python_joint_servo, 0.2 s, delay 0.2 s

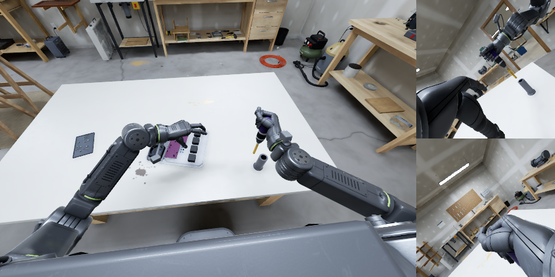R joints -3 62 -27 140 148 48 -14, 467 -195 1094, 71 70 -9, 71 -71 2, 0, tips 32 55 85, 17 31 58, 5 29 60, -8 26 59, -19 26 59. L joints 22 31 -33 116 72 -53 -30, 450 6 1003, 17 -47 -86, -29 81 -50, 79, tips 12 7 104, 20 -85 105, 5 -85 105, -8 -34 55, -18 -33 50. Torso joints 792. Base. Head -6 54. Camera 123 -13 1452, 58 -6 -81, -10 -99 0
right.servo_j([-0.046, 1.075, -0.480, 2.449, 2.586, 0.834, -0.241])
right.gripper.move(0.000)
right.move_thumb(0.032, 0.055, 0.085)
right.move_index(0.017, 0.031, 0.058)
right.move_middle(0.005, 0.029, 0.060)
right.move_ring(-0.008, 0.026, 0.059)
right.move_little(-0.019, 0.026, 0.059)
left.servo_j([0.381, 0.543, -0.568, 2.031, 1.249, -0.919, -0.521])
left.gripper.move(0.079)
left.move_thumb(0.012, 0.007, 0.104)
left.move_index(0.020, -0.085, 0.105)
left.move_middle(0.005, -0.085, 0.105)
left.move_ring(-0.008, -0.034, 0.055)
left.move_little(-0.018, -0.033, 0.050)
torso.move(0.792)
base.move(0.000, 0.000, 0.000)
head.move(-0.104, 0.942)

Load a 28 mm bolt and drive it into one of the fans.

right.servo_j([-0.059, 1.089, -0.468, 2.453, 2.585, 0.833, -0.228])
right.move_thumb(0.029, 0.058, 0.083)
right.move_index(0.016, 0.037, 0.046)
right.move_middle(0.005, 0.037, 0.043)
right.move_ring(-0.009, 0.033, 0.038)
right.move_little(-0.019, 0.035, 0.036)
left.servo_j([0.382, 0.538, -0.574, 2.038, 1.235, -0.921, -0.510])
left.move_middle(0.006, -0.085, 0.105)
base.move(0.055, 0.090, 0.000)
head.move(-0.104, 0.943)
